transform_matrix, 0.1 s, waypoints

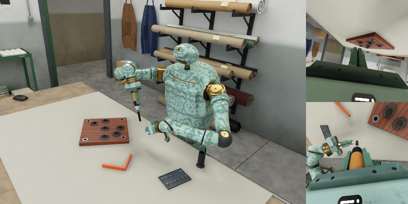R 465 -85 269, 2 37 -93, 0 -93 -37, 31. L 454 18 118, -1 -84 -54, 100 0 0, 3. Base. Camera 1249 939 863, -61 -68 -42, -75 66 4
right matrix: 1.000 0.001 0.017 0.465 -0.005 -0.927 0.375 -0.085 0.016 -0.375 -0.927 0.269; gripper: 0.031
left matrix: -0.002 1.000 -0.005 0.454 0.540 -0.003 -0.842 0.018 -0.842 -0.005 -0.540 0.118; gripper: 0.003
base: 0.000 0.000 0.000

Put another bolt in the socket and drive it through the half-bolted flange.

right matrix: 1.000 0.001 0.014 0.459 -0.005 -0.917 0.398 -0.070 0.014 -0.398 -0.917 0.266; gripper: 0.000
left matrix: -0.003 1.000 -0.004 0.454 0.549 -0.002 -0.836 0.015 -0.836 -0.005 -0.549 0.119; gripper: 0.000
base: 0.000 0.000 -0.001
